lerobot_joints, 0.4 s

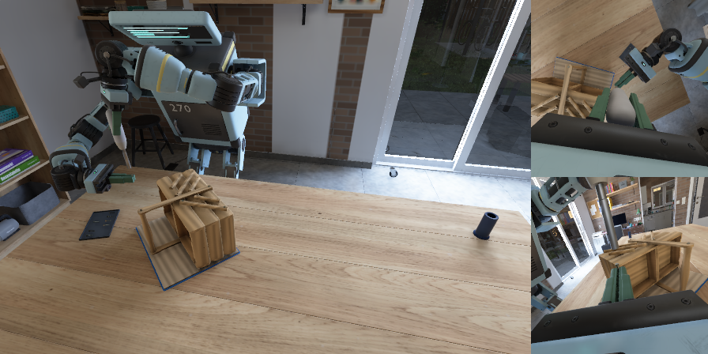R joints 75 29 -56 72 -38 72 90, 522 -48 944, -25 97 -5, 97 25 0, 2. L joints 123 6 -70 79 86 -100 33, 529 -43 1126, 19 -16 -97, -65 -76 0, 33. Torso joints 424. Base. Camera 1211 565 1468, -82 -18 -54, -21 98 0
{"right_j1.pos": 75.1, "right_j2.pos": 29.2, "right_j3.pos": -56.2, "right_j4.pos": 71.7, "right_j5.pos": -38.0, "right_j6.pos": 72.2, "right_j7.pos": 89.9, "right_grip.pos": 2, "left_j1.pos": 122.6, "left_j2.pos": 5.8, "left_j3.pos": -70.0, "left_j4.pos": 78.9, "left_j5.pos": 85.7, "left_j6.pos": -99.7, "left_j7.pos": 32.5, "left_grip.pos": 30, "t1.pos": 423.7, "forward.pos": 0.0, "left.pos": 0.0, "turn_left.pos": 0.0}

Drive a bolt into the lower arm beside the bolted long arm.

{"right_j1.pos": 74.6, "right_j2.pos": 28.9, "right_j3.pos": -55.9, "right_j4.pos": 72.4, "right_j5.pos": -37.4, "right_j6.pos": 71.3, "right_j7.pos": 90.0, "right_grip.pos": 4, "left_j1.pos": 122.6, "left_j2.pos": 5.8, "left_j3.pos": -69.9, "left_j4.pos": 78.9, "left_j5.pos": 85.9, "left_j6.pos": -99.9, "left_j7.pos": 32.4, "left_grip.pos": 0, "t1.pos": 423.8, "forward.pos": 0.0, "left.pos": 0.0, "turn_left.pos": 0.0}
